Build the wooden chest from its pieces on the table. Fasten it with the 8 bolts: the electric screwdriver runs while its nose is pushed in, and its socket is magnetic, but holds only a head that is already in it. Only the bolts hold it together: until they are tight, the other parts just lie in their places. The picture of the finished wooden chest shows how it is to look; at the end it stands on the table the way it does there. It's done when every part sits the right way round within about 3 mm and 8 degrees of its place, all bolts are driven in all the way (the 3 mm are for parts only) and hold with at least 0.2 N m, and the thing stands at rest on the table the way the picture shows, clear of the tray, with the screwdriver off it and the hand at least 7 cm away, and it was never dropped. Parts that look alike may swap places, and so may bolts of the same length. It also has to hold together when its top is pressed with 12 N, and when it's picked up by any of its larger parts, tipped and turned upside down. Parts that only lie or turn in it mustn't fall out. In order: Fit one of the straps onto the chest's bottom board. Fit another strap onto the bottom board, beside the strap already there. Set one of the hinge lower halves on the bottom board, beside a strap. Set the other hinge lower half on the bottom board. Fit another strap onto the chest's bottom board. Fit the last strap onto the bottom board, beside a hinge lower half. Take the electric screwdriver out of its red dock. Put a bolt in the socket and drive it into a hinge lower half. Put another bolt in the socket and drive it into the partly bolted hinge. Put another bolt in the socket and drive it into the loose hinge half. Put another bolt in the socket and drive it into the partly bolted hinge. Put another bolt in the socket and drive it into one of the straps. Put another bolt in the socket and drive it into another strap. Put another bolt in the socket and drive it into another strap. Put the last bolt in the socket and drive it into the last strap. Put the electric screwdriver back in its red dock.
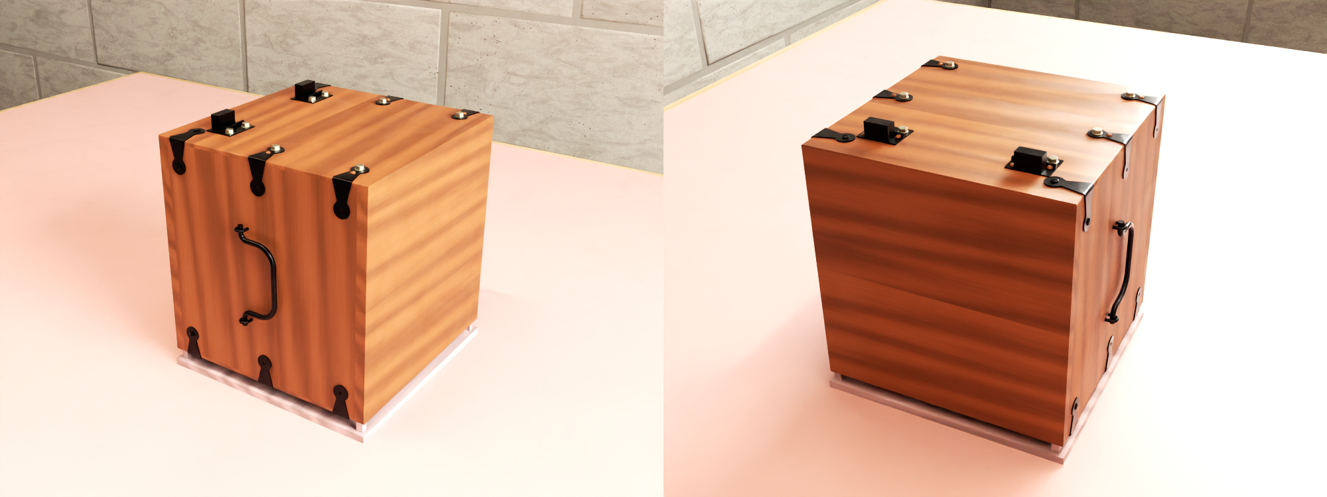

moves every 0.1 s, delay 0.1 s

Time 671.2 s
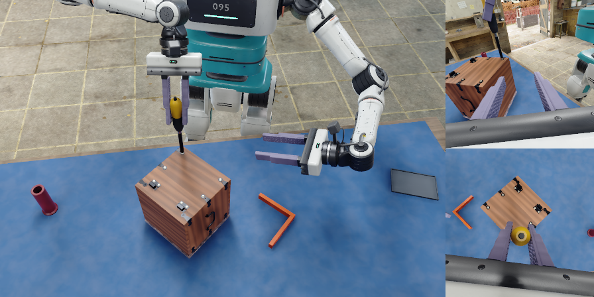C552 R470685420498590456400499503030e403629482 L525713422409526532533500594059e610698471

R462480495500507500500
R454490493500508500500e480500517
R451497493501509500500
R451499493501509500500
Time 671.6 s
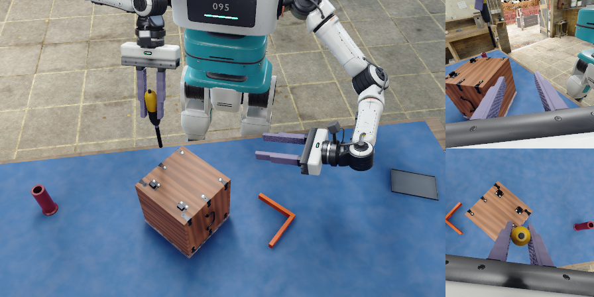C552 R453679417494590457401500514030e396628488 L525713422409526532533500594059e610698471

R451501494501509500500
R451504494501509500500
R451505494500509500500e485506513
R452506493500509501500
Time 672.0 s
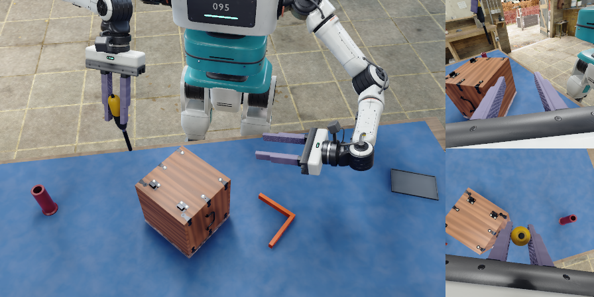C552 R431680414489591460404500527030e388632495 L525713422409526532533500594059e610698471

R452506493500510501500
R452508494500509501500
R451508493500509500500
R451508493500509500500
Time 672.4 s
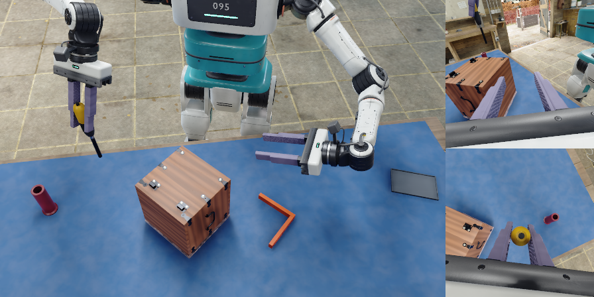C552 R409683411482591462409499540030e382636500 L525713422409526532533500594059e610698471

R453509492499509501500
R453510491499509501500
R453511492499509501500e497505502
R453513493499509501500
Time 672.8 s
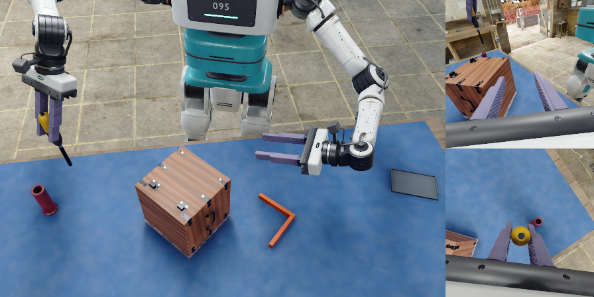C552 R388688407477591465415499553030e379640502 L525713422409526532533500594059e610698471

R454514494499509501500
R455517495499508501500
R460519496499507501500
R469523497499506501500
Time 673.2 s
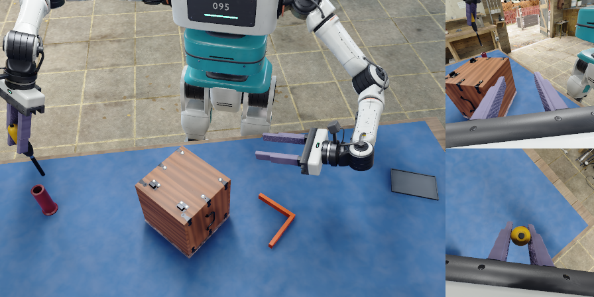C552 R367695404472590467423499563030e378643502 L525713422409526532533500594059e610698471

R481522497499504501500
R492516499
R499510500
R501505500
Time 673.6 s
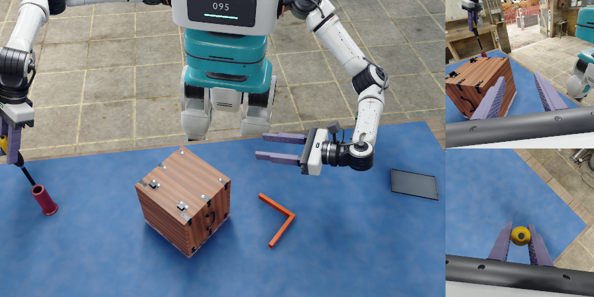C552 R360704403469590468426499567030e378647501 L525713422409526532533500594059e610698471

R501502500
hold
hold
R501499500
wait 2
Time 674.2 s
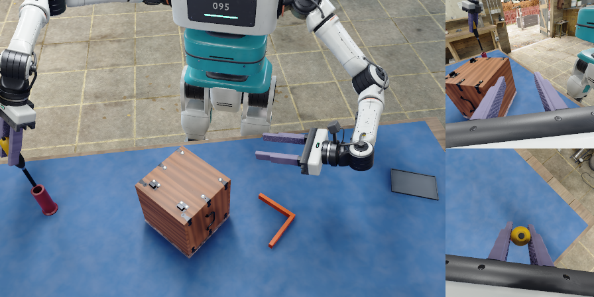C552 R360705403469590468426499567030e377648501 L525713422409526532533500594059e610698471

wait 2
R500500500
R500502500
R501506501
R501511501
R500515500
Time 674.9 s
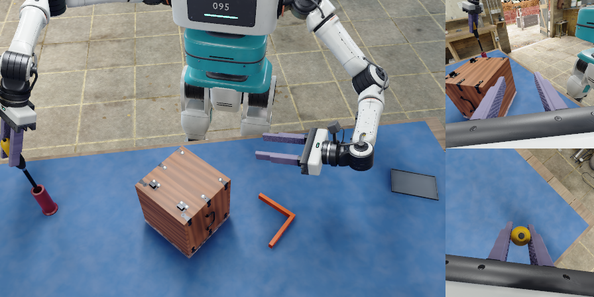C552 R360707403469590468426499567030e377649501 L525713422409526532533500594059e610698471

R500520499
R500524499
R500526499
R500527500e500507498
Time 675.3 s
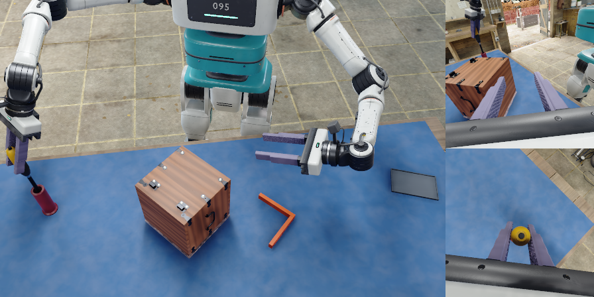C552 R360716403469590468426499567030e377652500 L525713422409526532533500594059e610698471

R500527500
R500525500
R501523501
R501518501
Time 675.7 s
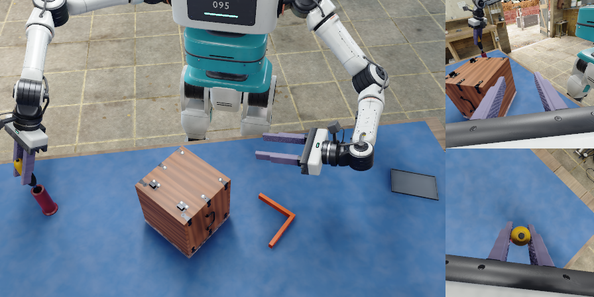C552 R360728403469590468426499567030e377656499 L525713422409526532533500594059e610697471

R501511501
R500506501
R501506501
R500506501
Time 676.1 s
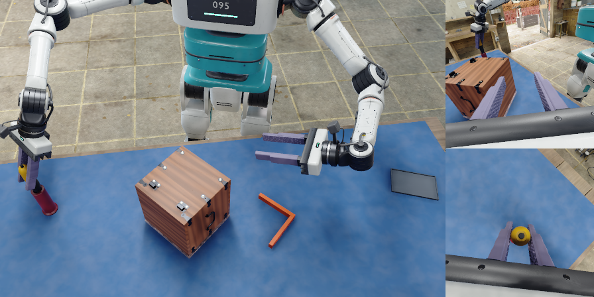C552 R360734403469590468426499567030e378658498 L525713422409526532533500594059e610697471

R500505500
R500503500
R501501500
R501500501
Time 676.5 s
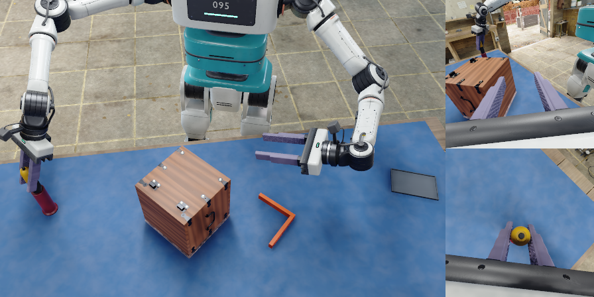C552 R360737403469590468426499567030e378659498 L525713422409526532533500594059e610697471

hold
hold
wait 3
R500501501500500499530
hold
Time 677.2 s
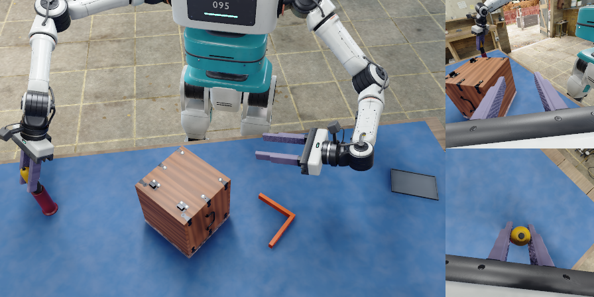C552 R360737403469589467426499567030e378659498 L525713422409526532533500594059e610697471

hold
hold
R500499500
hold
